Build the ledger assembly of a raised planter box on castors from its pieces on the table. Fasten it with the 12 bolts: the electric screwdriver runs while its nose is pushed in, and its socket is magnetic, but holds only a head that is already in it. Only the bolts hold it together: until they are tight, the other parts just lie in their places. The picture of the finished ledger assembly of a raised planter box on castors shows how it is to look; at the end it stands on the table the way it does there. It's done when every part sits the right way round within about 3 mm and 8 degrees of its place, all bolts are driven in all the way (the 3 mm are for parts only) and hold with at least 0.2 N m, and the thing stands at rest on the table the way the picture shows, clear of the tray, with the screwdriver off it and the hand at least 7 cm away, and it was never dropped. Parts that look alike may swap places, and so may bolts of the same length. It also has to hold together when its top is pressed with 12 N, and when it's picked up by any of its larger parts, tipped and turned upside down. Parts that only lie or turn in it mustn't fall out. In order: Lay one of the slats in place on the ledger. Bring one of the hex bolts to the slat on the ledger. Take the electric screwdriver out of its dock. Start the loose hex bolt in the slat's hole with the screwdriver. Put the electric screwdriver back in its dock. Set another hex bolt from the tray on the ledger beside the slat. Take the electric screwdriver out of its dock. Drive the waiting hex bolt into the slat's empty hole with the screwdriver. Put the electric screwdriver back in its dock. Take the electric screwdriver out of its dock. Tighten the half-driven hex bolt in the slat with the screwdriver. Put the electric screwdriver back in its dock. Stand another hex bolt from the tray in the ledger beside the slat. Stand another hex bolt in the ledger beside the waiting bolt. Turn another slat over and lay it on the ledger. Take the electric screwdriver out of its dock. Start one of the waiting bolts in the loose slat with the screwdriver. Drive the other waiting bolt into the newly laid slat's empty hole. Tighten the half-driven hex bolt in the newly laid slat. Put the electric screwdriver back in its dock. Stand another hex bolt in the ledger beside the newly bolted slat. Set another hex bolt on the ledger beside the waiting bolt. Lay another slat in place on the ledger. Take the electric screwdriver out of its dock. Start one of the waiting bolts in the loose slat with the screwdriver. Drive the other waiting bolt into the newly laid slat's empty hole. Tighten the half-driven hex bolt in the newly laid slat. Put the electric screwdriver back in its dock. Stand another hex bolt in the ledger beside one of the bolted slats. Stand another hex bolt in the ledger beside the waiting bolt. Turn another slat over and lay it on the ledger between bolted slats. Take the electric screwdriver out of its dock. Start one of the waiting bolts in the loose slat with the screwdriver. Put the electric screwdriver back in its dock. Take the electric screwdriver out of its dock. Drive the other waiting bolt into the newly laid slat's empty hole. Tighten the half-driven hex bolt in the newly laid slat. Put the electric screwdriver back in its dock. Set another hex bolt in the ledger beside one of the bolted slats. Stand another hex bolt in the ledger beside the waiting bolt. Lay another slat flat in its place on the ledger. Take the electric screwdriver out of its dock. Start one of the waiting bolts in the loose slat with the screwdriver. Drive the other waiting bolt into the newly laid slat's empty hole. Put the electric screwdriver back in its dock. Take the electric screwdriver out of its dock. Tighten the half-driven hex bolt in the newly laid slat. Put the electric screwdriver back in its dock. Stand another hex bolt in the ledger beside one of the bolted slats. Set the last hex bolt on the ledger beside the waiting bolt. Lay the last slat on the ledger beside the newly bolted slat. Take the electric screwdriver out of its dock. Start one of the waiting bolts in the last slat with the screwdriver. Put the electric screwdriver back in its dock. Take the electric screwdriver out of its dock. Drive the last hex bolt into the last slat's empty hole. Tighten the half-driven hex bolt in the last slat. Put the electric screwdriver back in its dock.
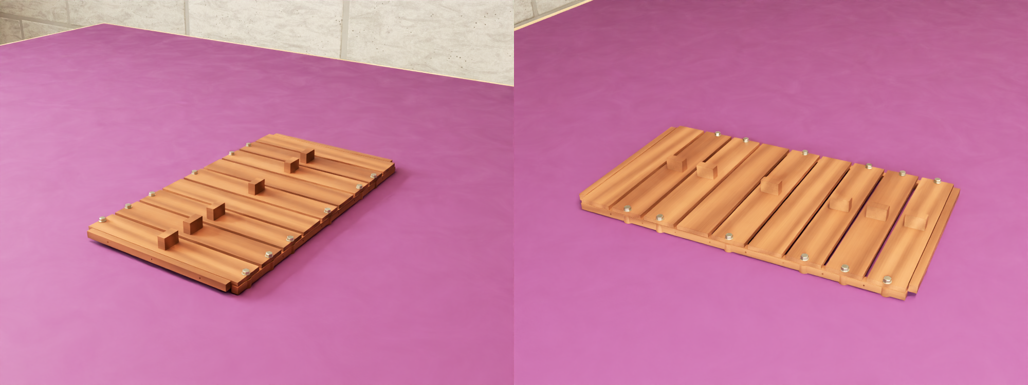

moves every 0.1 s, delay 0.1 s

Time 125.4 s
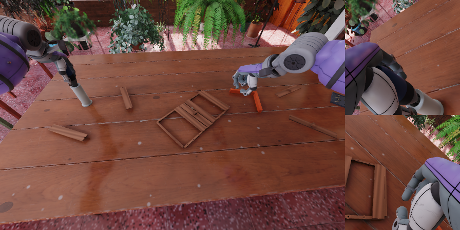C550 R568582358500600500471500596004t517533606i518561608m506543574r490540566e618523274 L397579374499600495534496406051t515487624i521421625m503421625r488421622e403540279 E495550

Lt500503500i500496500m501496500r500495500
Lr500496500
Lm500498500
L500496500
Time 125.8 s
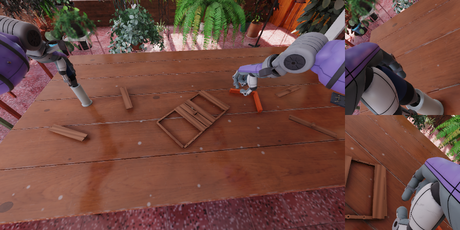C550 R568582358500600500471500596004t517533606i518561608m506543574r490540566e618523274 L397579374499600495534496406057t515490624i521417625m504417625r488416622e403540279 E495550

L500488500
L500478500
L500467499
L500460499
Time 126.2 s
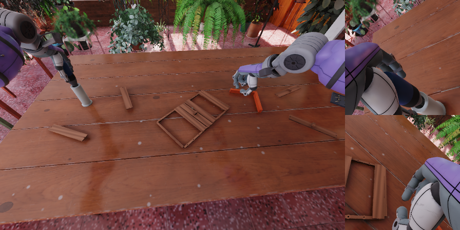C550 R568582358500600500471500596004t517533606i518561608m506543574r490540566e618523274 L397573374499600495534496406058t515490624i521417625m504417625r488416622e403538280 E495550

L500459500
L501465500
L501473500
L500481500
